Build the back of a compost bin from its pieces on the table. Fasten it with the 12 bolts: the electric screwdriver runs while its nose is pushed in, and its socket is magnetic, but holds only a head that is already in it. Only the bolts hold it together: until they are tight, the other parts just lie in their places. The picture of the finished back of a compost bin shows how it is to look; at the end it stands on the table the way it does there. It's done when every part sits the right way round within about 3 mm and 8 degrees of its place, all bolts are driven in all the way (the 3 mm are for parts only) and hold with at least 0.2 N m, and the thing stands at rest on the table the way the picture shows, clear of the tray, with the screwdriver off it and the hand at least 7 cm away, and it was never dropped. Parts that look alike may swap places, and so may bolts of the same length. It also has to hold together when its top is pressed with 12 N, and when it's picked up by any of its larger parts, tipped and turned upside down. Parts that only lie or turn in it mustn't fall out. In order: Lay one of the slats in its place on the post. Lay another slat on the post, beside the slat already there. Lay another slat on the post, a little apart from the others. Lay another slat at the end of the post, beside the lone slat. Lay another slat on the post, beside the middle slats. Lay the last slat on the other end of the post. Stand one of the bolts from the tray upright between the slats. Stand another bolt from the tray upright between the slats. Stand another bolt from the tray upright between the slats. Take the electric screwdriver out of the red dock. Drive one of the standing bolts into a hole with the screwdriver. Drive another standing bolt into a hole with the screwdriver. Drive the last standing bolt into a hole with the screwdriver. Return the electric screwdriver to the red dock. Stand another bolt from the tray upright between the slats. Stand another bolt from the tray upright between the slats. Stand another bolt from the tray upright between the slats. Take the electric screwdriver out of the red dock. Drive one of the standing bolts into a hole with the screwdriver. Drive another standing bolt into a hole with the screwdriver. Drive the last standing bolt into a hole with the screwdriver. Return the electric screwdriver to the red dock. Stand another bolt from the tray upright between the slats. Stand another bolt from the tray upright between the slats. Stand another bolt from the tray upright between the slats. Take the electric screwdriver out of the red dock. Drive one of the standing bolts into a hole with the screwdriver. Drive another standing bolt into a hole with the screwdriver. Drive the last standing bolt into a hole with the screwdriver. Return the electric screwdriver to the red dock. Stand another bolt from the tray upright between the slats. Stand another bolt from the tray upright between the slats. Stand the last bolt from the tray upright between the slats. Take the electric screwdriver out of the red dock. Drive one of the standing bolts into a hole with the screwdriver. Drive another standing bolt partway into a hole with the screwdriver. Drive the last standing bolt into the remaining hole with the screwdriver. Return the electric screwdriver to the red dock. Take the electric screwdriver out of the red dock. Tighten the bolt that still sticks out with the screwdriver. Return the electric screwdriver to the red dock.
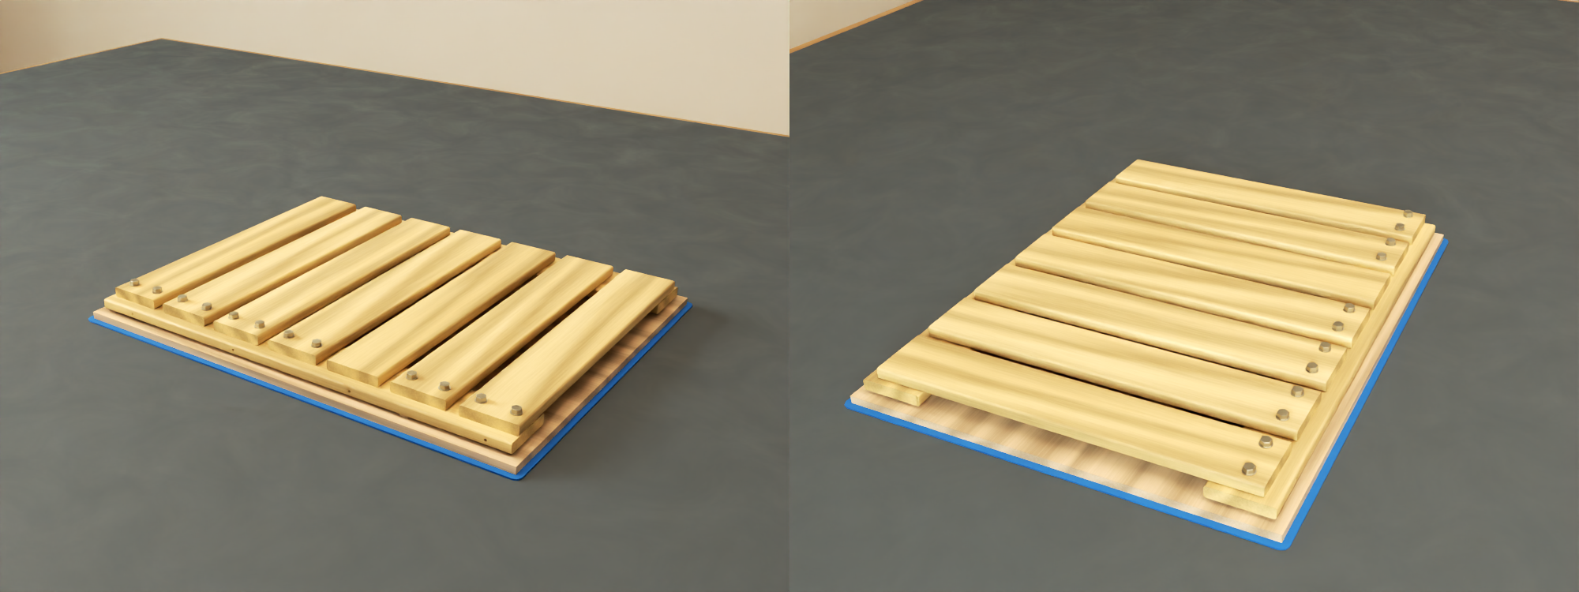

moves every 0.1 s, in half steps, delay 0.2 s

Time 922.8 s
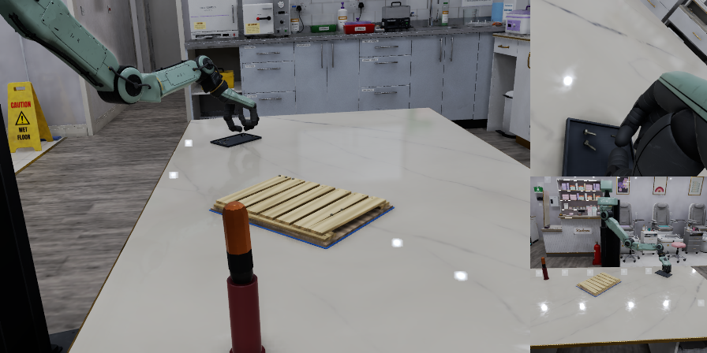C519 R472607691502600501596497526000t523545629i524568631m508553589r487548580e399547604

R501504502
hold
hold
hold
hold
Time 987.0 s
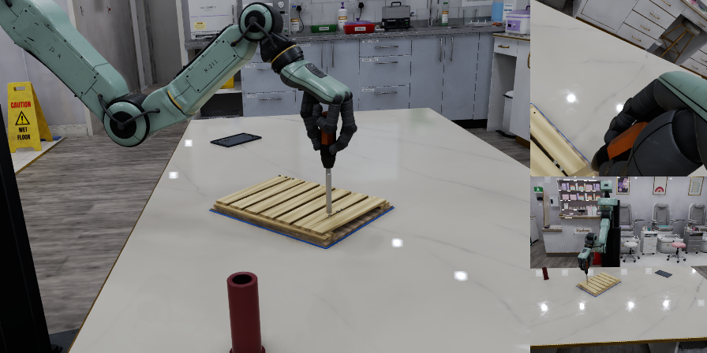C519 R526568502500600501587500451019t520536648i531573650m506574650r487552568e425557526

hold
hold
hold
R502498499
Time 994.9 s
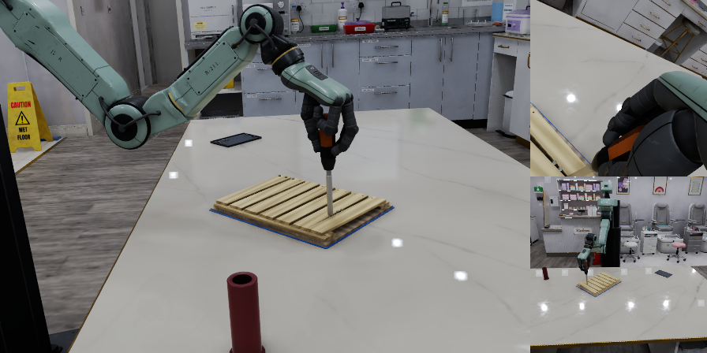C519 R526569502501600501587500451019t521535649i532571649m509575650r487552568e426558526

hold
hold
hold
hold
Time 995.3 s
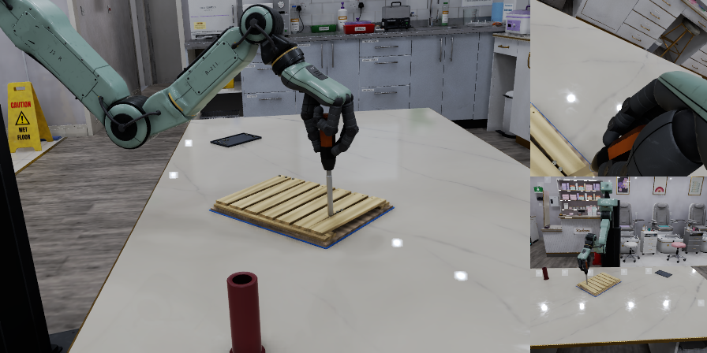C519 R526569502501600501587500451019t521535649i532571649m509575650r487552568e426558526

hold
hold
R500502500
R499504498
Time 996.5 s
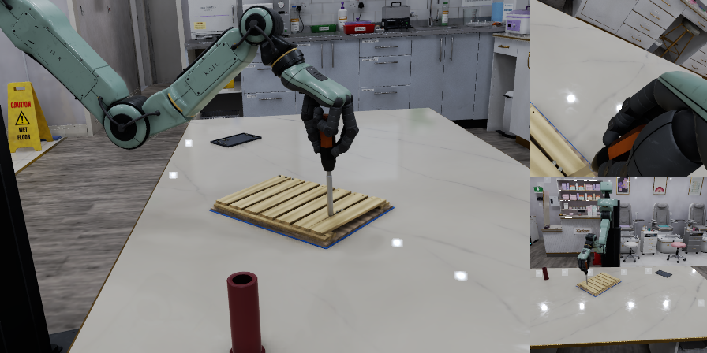C519 R526569502501600501587500451019t521535649i532571649m509575650r487552568e426558526

R498510501i494479491
hold
hold
R500508500i498479492
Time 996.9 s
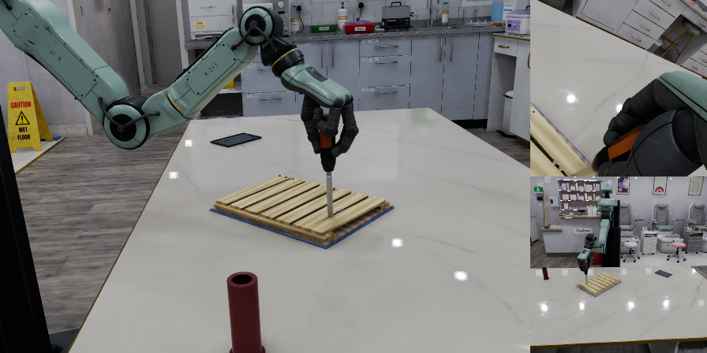C519 R526569502501600501587500451019t521535649i529572649m509575650r487552568e426559526

hold
R500502500i498479491
R501496502i496478491
R504494505t504540483
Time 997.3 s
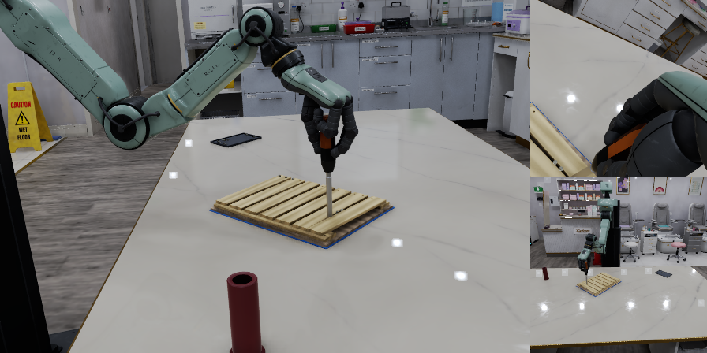C519 R526570502501600501587500451019t523535649i531572650m509574649r487552568e426559526

R506492508
R506488508
R505482506
R502476503
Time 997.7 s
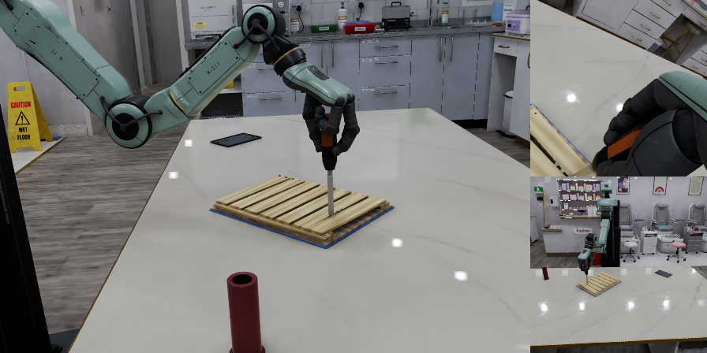C519 R527568503500600501587500451019t523535649i531572650m509574650r487552568e427558526

R501472502t504540483
R504472495
R506476485
R506486485t504540483
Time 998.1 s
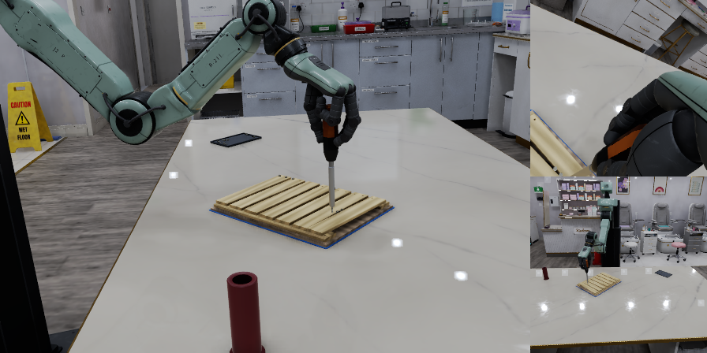C519 R528563503501600501587500451019t522535649i531572650m509574650r487552568e429555526

R502494493
Ri496479491
Rt504540483
hold
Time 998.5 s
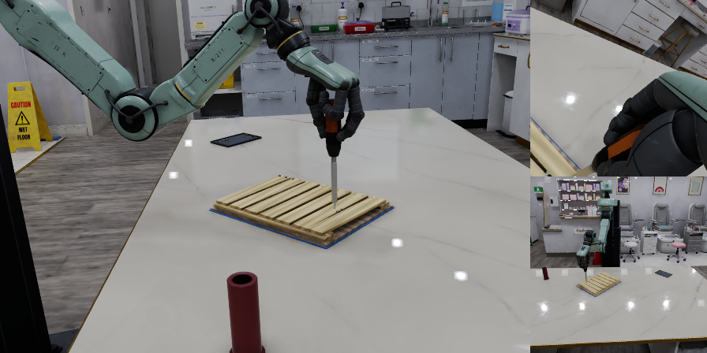C519 R529562501500600501587500451019t522535649i531572650m509574650r487552568e431554525

hold
Rt504540483
hold
hold
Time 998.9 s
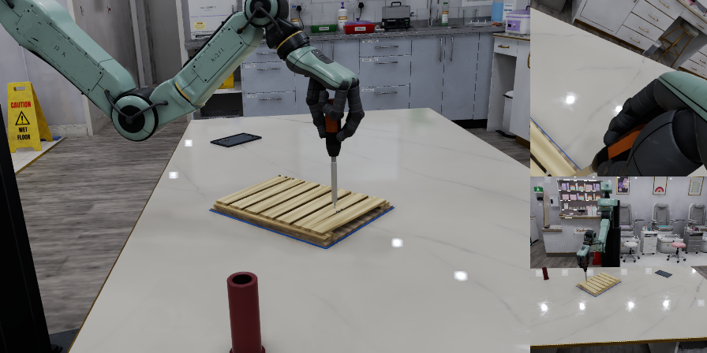C519 R528562501500600501587500451019t522535649i531571650m509575650r487552568e431554525

Rt504540483m498482491
hold
hold
Rt504540483
hold
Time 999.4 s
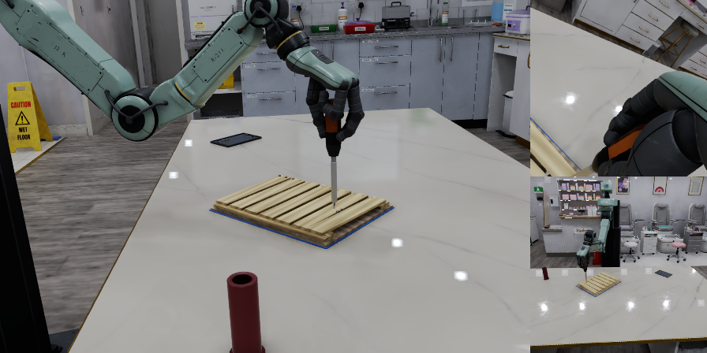C519 R528562501500600501587500451019t521535649i531571650m508575650r487552568e431554525

hold
hold
hold
Rt504540483
hold
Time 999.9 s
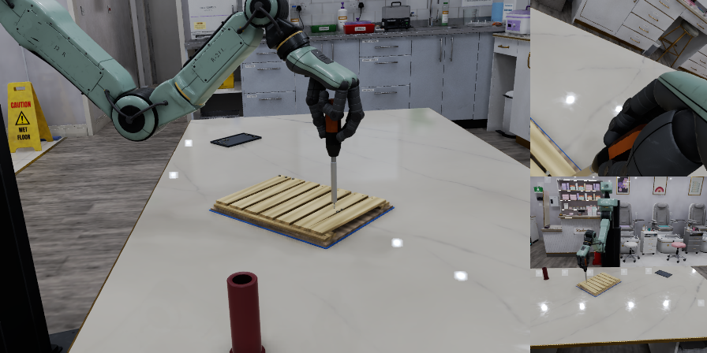C519 R528562501500600501587500451019t521535648i531571650m508575650r487552568e431554525

hold
hold
hold
hold
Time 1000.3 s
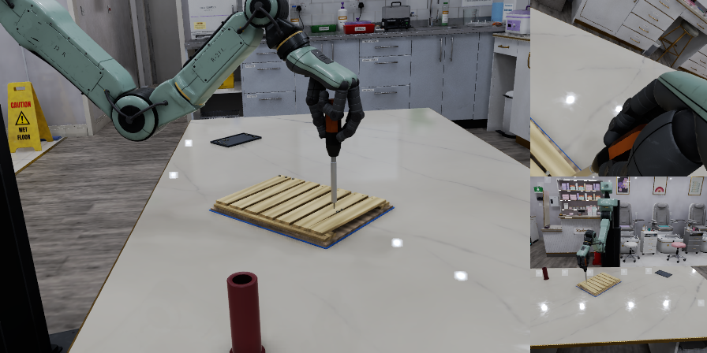C519 R528562501500600501587500451019t520535648i531571650m508575650r487552568e431554525

hold
hold
Ri496480492
hold
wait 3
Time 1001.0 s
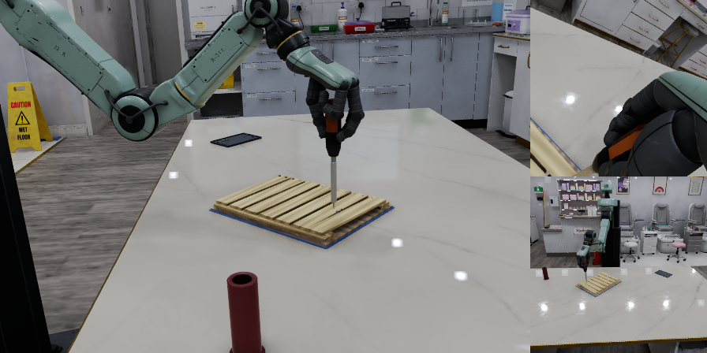C519 R528562501500600501587500451019t520535648i531572650m508575650r487552568e431554525

R500498503
R495498519t504540483
R489498541
R481498565
R476498581498500501500
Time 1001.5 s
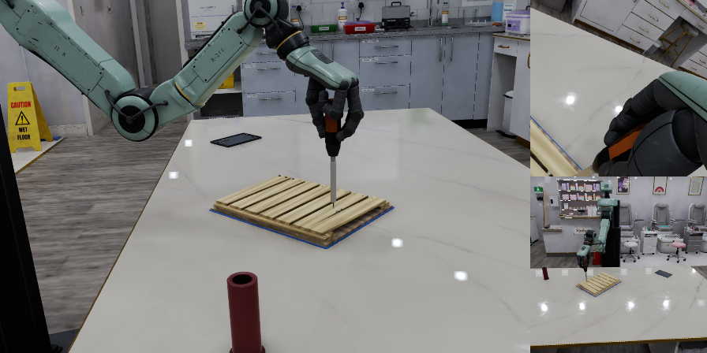C519 R528562504501600501587500451019t520535648i531571650m508575650r487552568e430555527

R478496587m499481490
R478496587
R479498584498498501500
R479500584
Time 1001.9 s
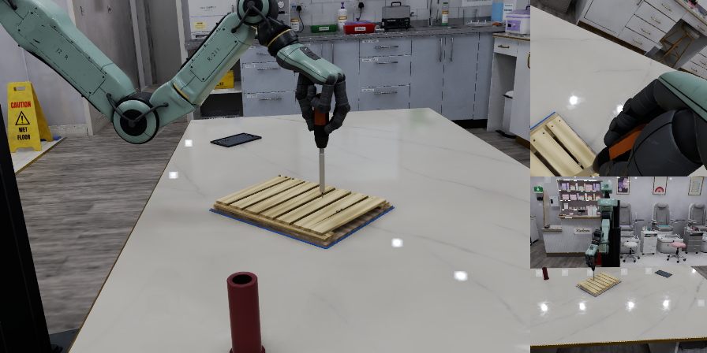C519 R523561522501600500587500451019t520535648i531571650m508575650r487552568e427559537

R480502586
R480500586
R479498581498500501500
R478498577
